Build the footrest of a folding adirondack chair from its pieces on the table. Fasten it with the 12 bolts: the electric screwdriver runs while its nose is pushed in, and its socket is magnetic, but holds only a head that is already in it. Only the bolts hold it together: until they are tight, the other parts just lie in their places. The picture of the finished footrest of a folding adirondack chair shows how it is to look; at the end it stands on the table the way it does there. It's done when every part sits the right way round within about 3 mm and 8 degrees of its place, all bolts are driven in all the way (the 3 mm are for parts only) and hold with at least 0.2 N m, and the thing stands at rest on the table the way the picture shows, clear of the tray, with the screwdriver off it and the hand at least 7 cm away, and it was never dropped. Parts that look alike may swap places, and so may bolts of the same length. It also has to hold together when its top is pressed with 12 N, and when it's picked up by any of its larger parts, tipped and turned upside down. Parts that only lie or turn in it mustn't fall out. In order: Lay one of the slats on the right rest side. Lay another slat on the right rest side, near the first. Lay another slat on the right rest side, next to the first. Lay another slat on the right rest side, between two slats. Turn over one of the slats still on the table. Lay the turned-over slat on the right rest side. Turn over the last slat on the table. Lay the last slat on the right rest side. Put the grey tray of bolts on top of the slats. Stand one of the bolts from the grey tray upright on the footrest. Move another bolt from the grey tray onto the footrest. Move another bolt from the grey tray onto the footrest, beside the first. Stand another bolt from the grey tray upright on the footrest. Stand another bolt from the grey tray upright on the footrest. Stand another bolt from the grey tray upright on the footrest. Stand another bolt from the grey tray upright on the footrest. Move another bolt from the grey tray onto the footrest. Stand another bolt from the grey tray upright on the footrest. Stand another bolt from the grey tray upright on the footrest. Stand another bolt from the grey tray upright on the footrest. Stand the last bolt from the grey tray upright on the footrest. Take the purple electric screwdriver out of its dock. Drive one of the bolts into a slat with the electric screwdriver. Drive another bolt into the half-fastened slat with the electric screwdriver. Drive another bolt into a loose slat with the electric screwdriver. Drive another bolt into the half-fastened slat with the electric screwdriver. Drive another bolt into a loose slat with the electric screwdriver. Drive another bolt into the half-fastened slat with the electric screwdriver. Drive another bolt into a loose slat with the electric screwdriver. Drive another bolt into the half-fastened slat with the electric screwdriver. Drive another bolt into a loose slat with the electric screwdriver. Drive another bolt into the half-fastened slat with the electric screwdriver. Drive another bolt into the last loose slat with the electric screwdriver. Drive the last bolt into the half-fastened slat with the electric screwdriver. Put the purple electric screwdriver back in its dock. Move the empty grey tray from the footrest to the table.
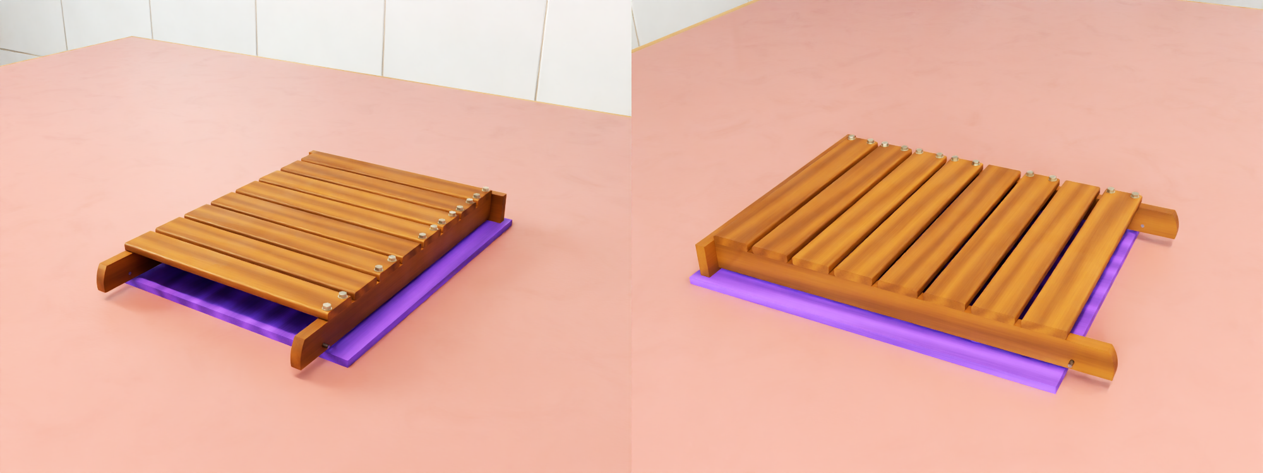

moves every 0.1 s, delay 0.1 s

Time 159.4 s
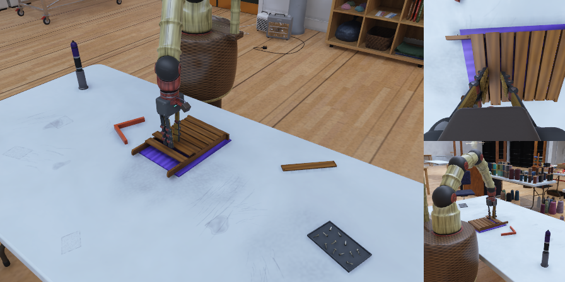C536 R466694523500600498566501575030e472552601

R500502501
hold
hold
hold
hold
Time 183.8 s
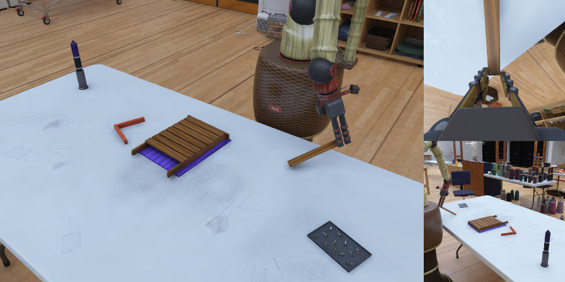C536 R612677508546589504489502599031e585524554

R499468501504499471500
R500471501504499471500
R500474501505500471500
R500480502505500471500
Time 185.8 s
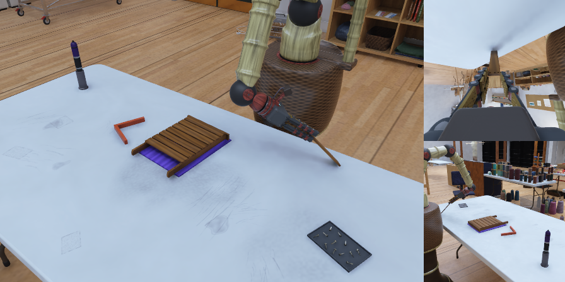C536 R579672503577564508489501599031e556539548

R484524499496499530500
R486528500496500530500
R487529500497500529500
R489530500497500528500
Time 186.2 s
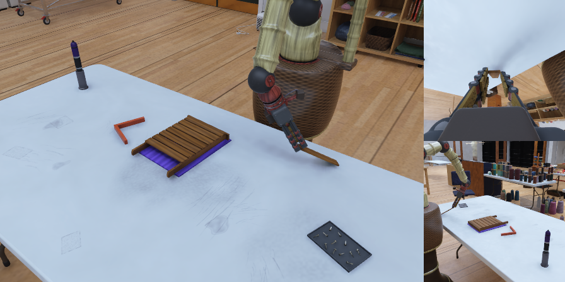C536 R573682502548588505489501599031e563533551

R491531500496500528500
R495529501496500524500
R498525501497499518500
R499519500498499511500
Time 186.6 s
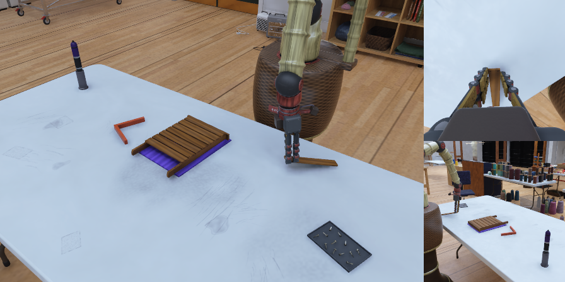C536 R569696502512599500489501599031e574534548

R500514500499500505500
R500509501
R499507502499500501515
R499503502499500501513
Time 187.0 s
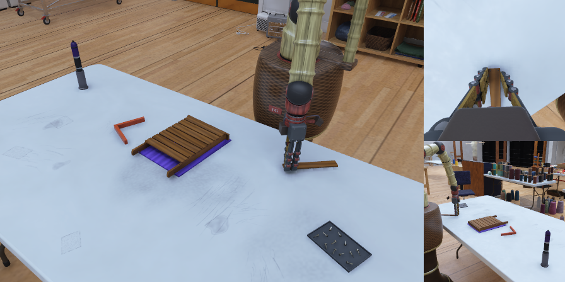C536 R569703501502600499488502599031e577538543

hold
hold
R500499501
hold
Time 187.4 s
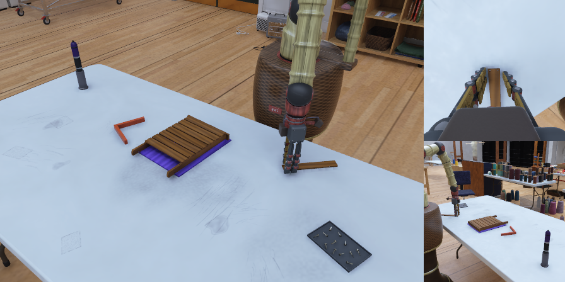C536 R569704501501600498488502599045e577539543

hold
hold
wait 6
R499494501
R500485501
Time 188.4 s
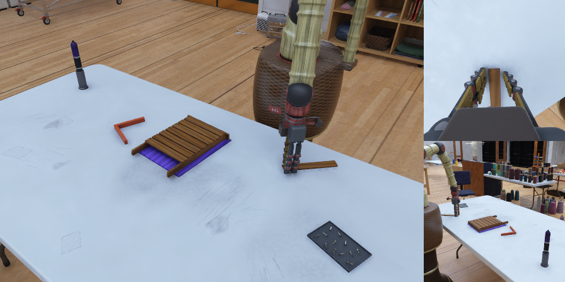C536 R569704501501600498488502599044e577539543

R505478502
R515476503
R526480504
R536489506
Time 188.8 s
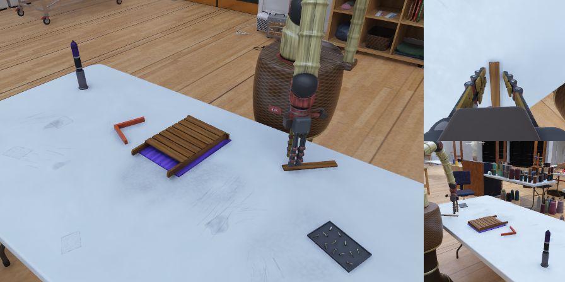C536 R573695502501600497488503599044e580533547

R537496507
R529498506501500499500
R517499504
hold
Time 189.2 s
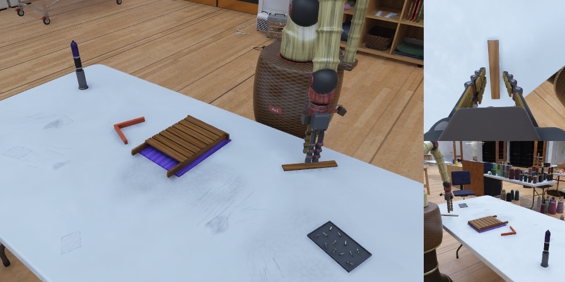C536 R588694504500600498488502599044e589530549

R501499502
hold
hold
hold
hold
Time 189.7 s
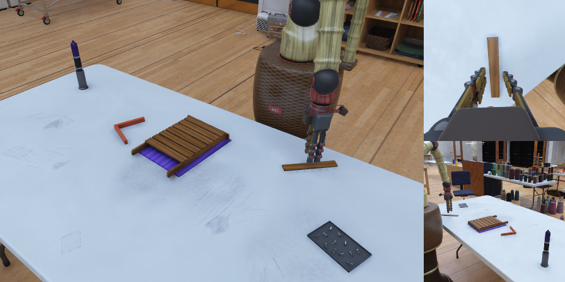C536 R588694504501600499488502599044e589530549

hold
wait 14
R500504501
R501512501
R502515502
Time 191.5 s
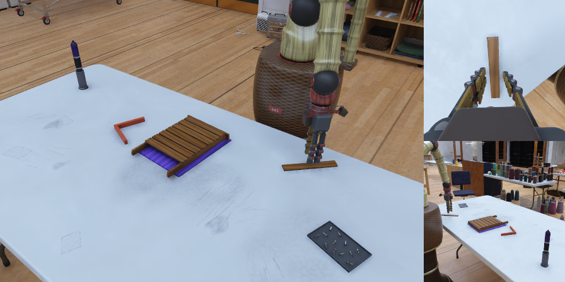C536 R588697504501600499488501599044e589532547

R502513500
R501510501
R500508502
R500505501
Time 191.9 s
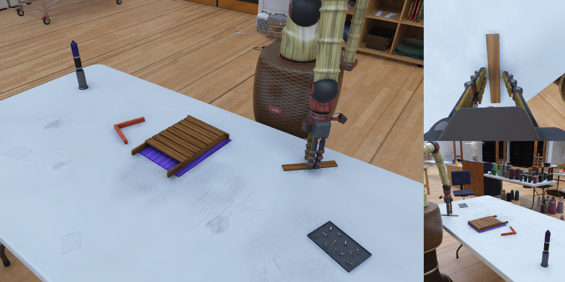C536 R589702504501600499488501599044e589535545

R500503501
R500501501
hold
hold
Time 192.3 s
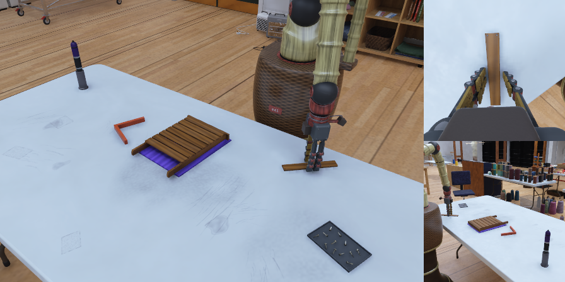C536 R589704504501600499488501599044e589537543

R499498501499500500483
hold
R500498501500500500500
hold
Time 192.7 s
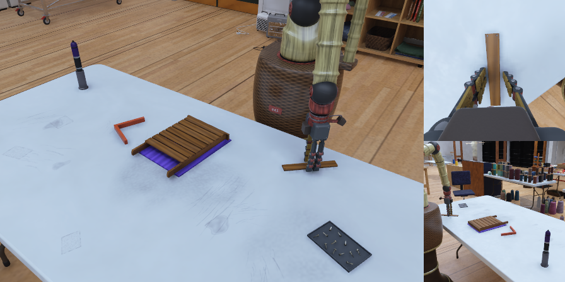C536 R589704504501600498488502599042e589537544

hold
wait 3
R500499501500500500495
hold
hold
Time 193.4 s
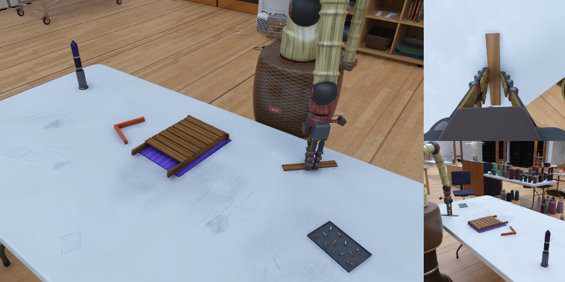C536 R589704504501600498488502599030e589537543

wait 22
R499497502
R500490501
R499480500
R495470501500497500500
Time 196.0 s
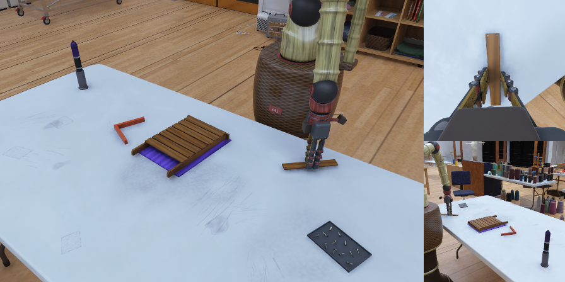C536 R589700504501600498488502599030e589534546

R487465503500494500500
R472468503500487500500
R458476503501480500500
R449485502501476500500
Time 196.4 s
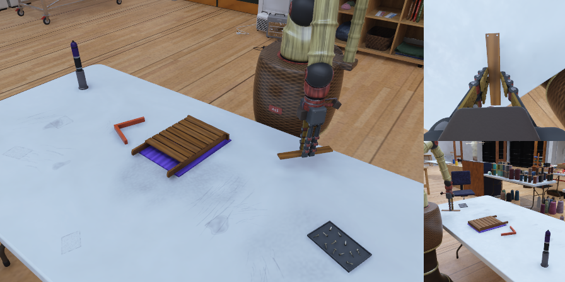C536 R578687505502600498469502595030e583525554

R446491501500474501500
R446496503500474501500
R446498505500473502500
R445498504500473502500
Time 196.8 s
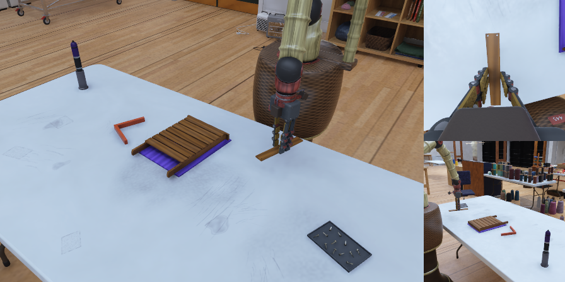C536 R554685506502600499435502576030e571525556

R445497504500473501500
R444497504500473501500
R444498505500473501500
R445499506500473501500
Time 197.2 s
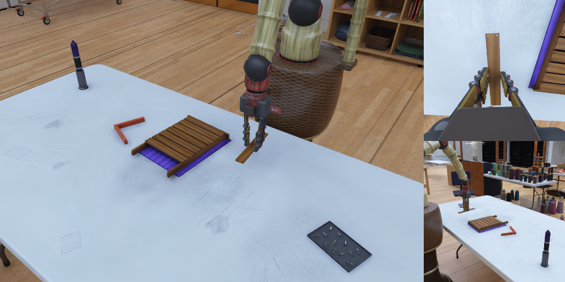C536 R533685507502600500413502548030e561527557

R444500505500474502500
R444500504500474502500
R444500503500473501500
R444498503500473501500
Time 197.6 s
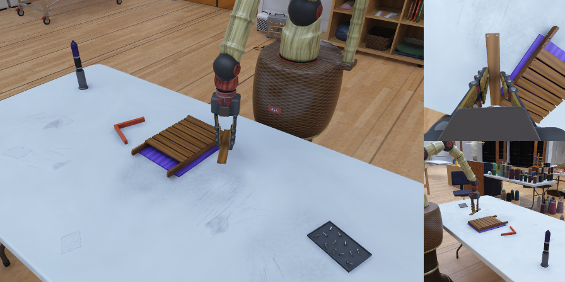C536 R505685508502600501400502506030e546532558

R445498504500473501500
R445498503499473501500
R446499504499473501500
R446499503500473501500
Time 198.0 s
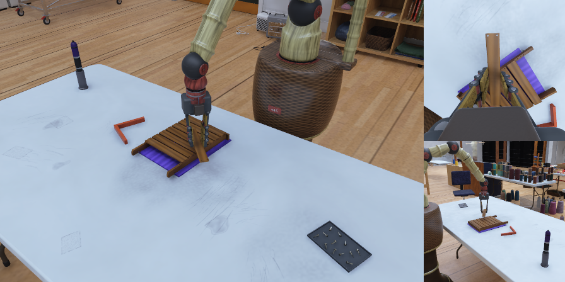C536 R481684509501600501406502465030e533538559

R447500502500474501500
R448503503500475501500
R452506505500477501500
R463509504499482501500
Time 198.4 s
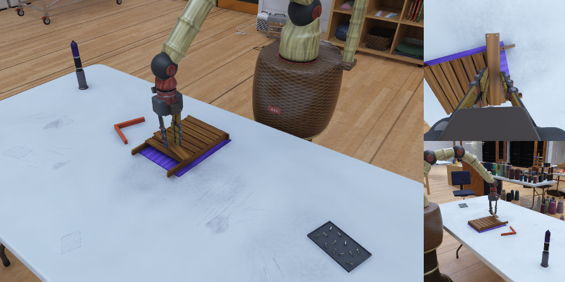C536 R461686510501600502423502436030e524545559

R476512502499488502500
R490512501500494502500
R499509501500498501500
R502504500
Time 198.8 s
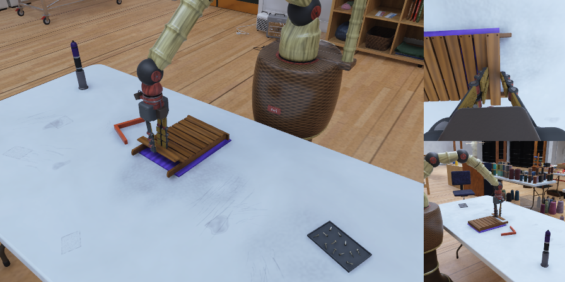C536 R452692511500600502434501425030e517553559

R501500500
hold
hold
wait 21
R501500500
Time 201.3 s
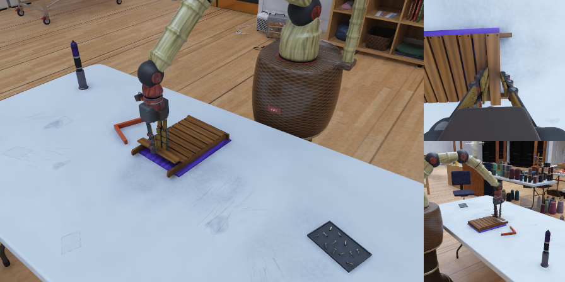C536 R452692511500600501434501425030e517554559

R501502499
R501504498
R501503499
R502502500
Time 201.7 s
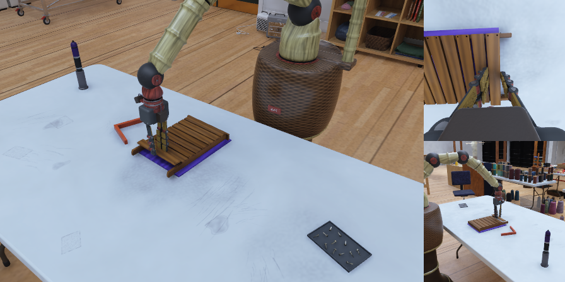C536 R452694510500600502434501425030e516555558

R502501500
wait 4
R501498501
hold
hold
hold
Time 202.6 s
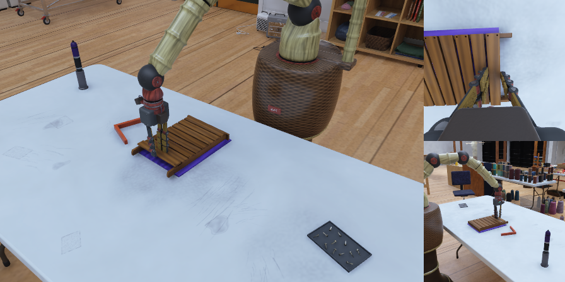C536 R452695510500600501434501425030e516556558

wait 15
R501498500500500501515
R501498500500500501505
R501498501500500500500
R501498501
hold
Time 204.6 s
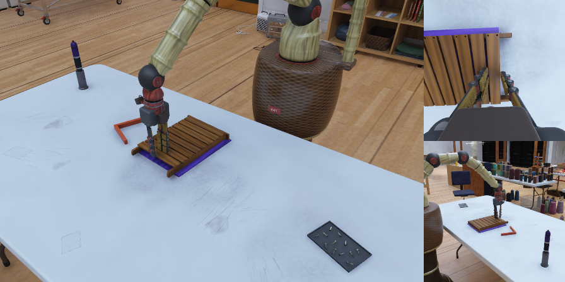C536 R452695510499600501434501425040e516556558

hold
hold
hold
hold
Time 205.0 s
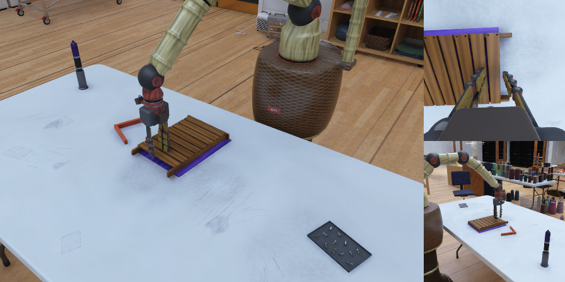C536 R452695510499600501434501425035e516556558

hold
R501496500
R501492501
R501487501
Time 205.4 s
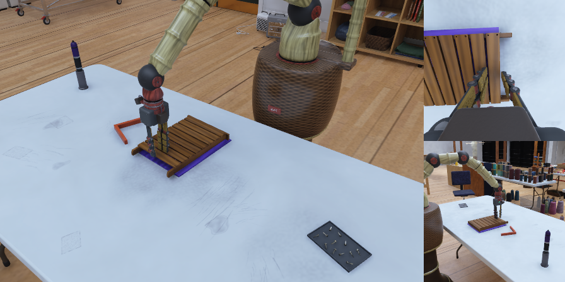C536 R452695510499600501434501425035e516556558

R502482501
R501482500
hold
R501497500
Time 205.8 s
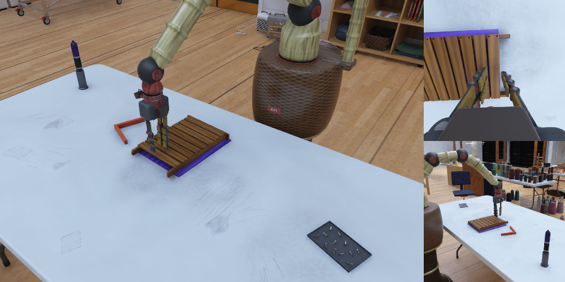C536 R452688510499600501434500425035e518552559

hold
R501498500
hold
hold
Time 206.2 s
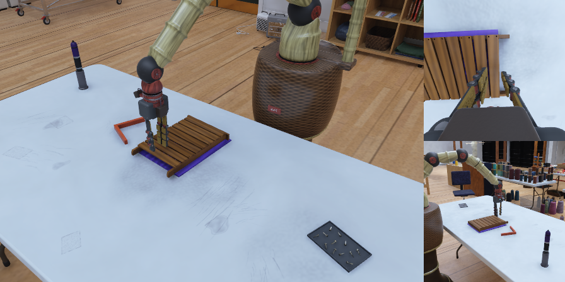C536 R452688510499600501434501425035e518552559

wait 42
R501498500500500500540
R505496498500500500540
R511492494500500500540
R522492487500501500540
